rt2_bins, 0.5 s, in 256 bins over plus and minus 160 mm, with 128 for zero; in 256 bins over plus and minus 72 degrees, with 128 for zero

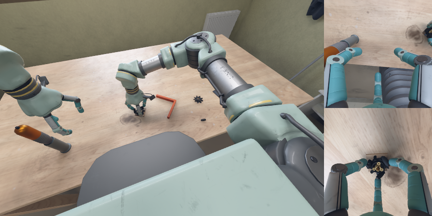R 481 -22 794, -3 -3 -100, -50 86 -1, 59, tips 0 -37 146, 33 19 146, -33 19 146. L 401 234 958, 1 0 -100, 59 -81 0, 84, tips 0 50 146, 43 -25 147, -43 -25 146. Base. Camera 94 -22 1326, 54 -19 -82, -33 -94 0

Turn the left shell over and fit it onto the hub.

0 128 128 128 128 128 128 137 129 117 129 141 134 130 114 137 131 128 128 128 128 128 128 105 128 128 128 128 128 128 128 128 128 128 128 128
